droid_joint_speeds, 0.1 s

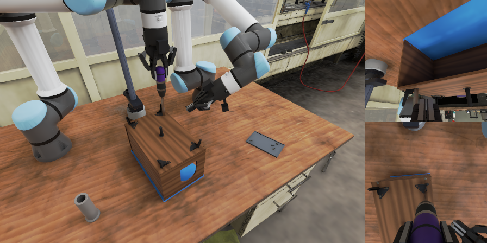R joints 49 1 88 89 90 49, 284 50 1115, 0 0 -100, 0 100 0, 34. L joints -3 -6 121 79 48 -137, 363 140 980, -40 -68 -61, 86 -50 0, 2. Camera 861 -183 1394, -67 38 -64, 50 87 -2

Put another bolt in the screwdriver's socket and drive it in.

[0.00, 0.00, 0.00, 0.00, 0.00, 0.00, 0.72, 0.03, 0.00, 0.00, 0.02, -0.02, 0.03, 1.00]
